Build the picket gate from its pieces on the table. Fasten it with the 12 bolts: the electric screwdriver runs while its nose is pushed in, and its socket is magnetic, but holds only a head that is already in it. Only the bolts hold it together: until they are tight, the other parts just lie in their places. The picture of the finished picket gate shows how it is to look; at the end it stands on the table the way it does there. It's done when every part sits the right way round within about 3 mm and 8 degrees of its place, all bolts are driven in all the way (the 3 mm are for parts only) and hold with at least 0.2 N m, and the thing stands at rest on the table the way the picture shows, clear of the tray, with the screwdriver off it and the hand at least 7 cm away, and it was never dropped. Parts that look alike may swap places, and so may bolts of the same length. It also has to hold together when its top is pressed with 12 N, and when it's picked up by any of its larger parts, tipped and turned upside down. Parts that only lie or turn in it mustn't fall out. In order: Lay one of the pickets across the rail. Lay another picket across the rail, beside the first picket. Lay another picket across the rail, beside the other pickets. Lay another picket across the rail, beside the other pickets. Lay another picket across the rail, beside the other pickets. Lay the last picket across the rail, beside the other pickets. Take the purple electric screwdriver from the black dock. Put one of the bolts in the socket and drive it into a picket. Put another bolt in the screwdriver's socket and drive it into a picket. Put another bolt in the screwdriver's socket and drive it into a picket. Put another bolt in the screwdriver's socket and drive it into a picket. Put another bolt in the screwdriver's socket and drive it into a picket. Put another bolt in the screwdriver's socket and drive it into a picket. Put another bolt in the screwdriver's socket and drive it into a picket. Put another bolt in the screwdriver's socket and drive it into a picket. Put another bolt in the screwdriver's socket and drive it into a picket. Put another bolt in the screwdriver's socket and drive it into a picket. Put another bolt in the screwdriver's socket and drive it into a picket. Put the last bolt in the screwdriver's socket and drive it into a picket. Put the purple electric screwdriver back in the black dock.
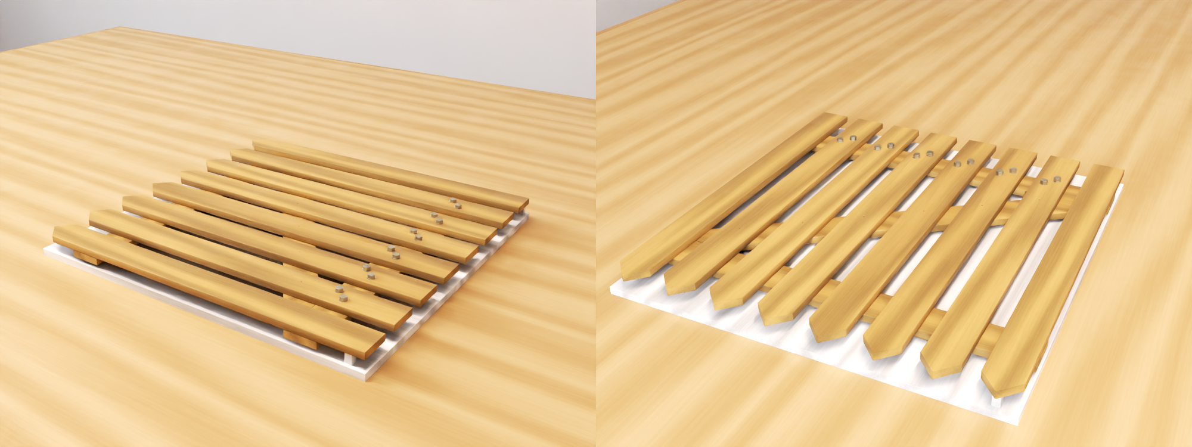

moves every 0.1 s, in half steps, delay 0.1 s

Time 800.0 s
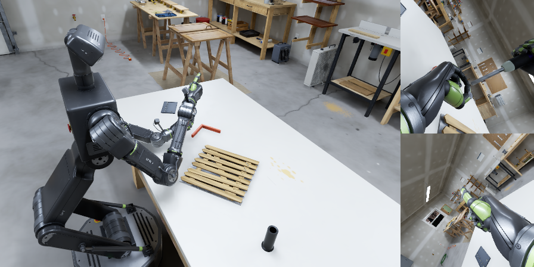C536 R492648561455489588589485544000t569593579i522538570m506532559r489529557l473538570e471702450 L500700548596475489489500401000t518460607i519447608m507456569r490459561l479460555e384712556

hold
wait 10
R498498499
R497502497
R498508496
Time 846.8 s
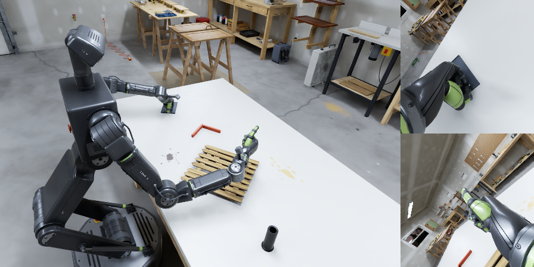C536 R558678497475489596596485523000t568593579i522537569m506532558r489529556l473537569e475701422 L460736631504600498478499403000t517463606i518442608m507457574r490460566l478461560e375675599

hold
Lt500501502
Lt500502502
L497498500
L497500503
L499500507
L501500508
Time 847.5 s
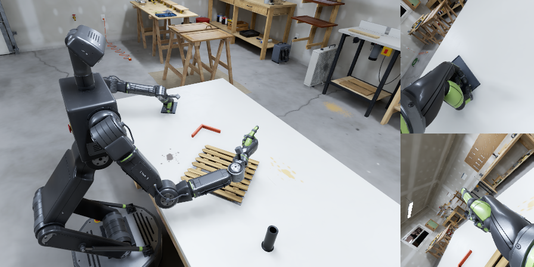C536 R557678497475489596596485523000t568593579i522537569m506532558r489529556l473537569e475701422 L459736631504600498478499403000t518464607i518442608m507457574r490460566l478461560e376675599

L502500510
L501500508
L501498506
Lt499500499
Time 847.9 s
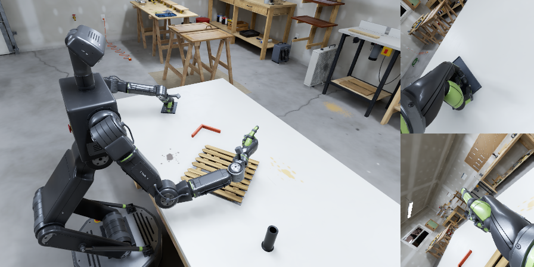C536 R557678497475489596596485523000t568593579i522537569m506532558r489529556l473537569e475701422 L460737633504600498478499403000t518464607i518442608m507457574r490460566l478461560e376675599

hold
Lt500499499
hold
hold
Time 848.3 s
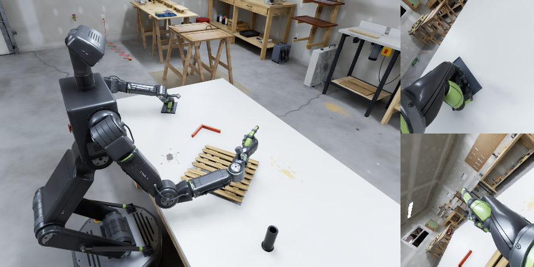C536 R557678497475489596596485523000t568593579i522537569m506532558r489529556l473537569e475701422 L460737634504600498478499403000t517464607i518442608m507457574r490460566l478461559e376675599

L498500499
L498504499
L498506499
L498506499t500497500i500504500
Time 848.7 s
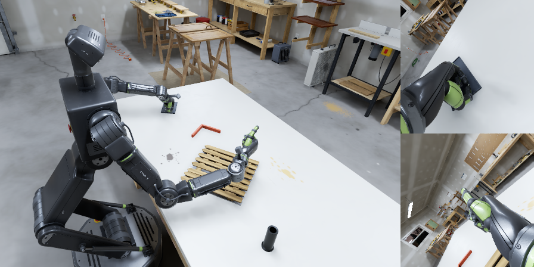C536 R557678497475489596596485523000t568593579i522537569m506532558r489529556l473537569e475701422 L460737634505600499478500403000t518464606i518442607m507457574r490460566l478461560e376675599

hold
L498506499t500497500i500504501
Lt500497501i500504501
L497508497
